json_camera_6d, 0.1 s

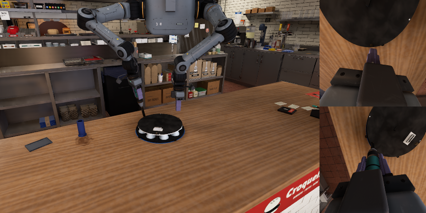R -128 -65 1172, 18 83 53, 53 37 -76, 36. L 115 14 1202, 0 92 39, -10 -38 92, 0. Base. Camera 597, 0 -92 -38
{"right": {"position": [-0.128, -0.065, 1.172], "rotation": [0.827, -0.417, 0.377, 0.534, 0.374, -0.759], "gripper": 0.036}, "left": {"position": [0.115, 0.014, 1.202], "rotation": [-0.995, 0.038, -0.094, -0.102, -0.384, 0.918], "gripper": 0.000}, "base": [0.000, 0.000, 0.000]}

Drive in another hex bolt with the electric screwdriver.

{"right": {"position": [-0.127, -0.062, 1.174], "rotation": [0.827, -0.416, 0.377, 0.533, 0.373, -0.759], "gripper": 0.001}, "left": {"position": [0.115, 0.014, 1.202], "rotation": [-0.995, 0.038, -0.094, -0.102, -0.383, 0.918], "gripper": 0.000}, "base": [0.000, 0.000, 0.000]}
